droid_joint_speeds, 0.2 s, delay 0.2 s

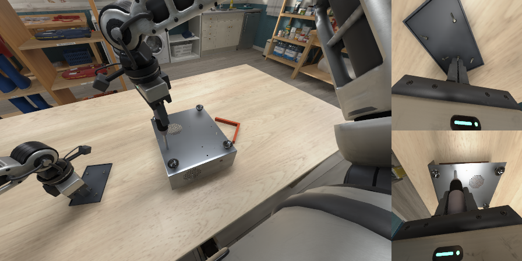R joints 130 18 -125 100 -58 74 -34, 422 -92 251, 2 -13 -99, 99 13 0, 31. L joints 67 44 -88 93 -108 78 -11, 453 210 15, 0 1 -100, -88 -48 0, 1. Torso joints 384. Base. Head -27 45. Camera 111 -38 500, 63 -33 -71, -46 -89 0

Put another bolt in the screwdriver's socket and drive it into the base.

[0.01, 0.01, 0.00, 0.02, 0.00, 0.00, 0.01, 0.99, 0.04, 0.03, 0.02, 0.06, 0.03, 0.05, 0.02, 1.00, 0.000, 0.000, 0.000, 0.00, 0.00, 0.00]
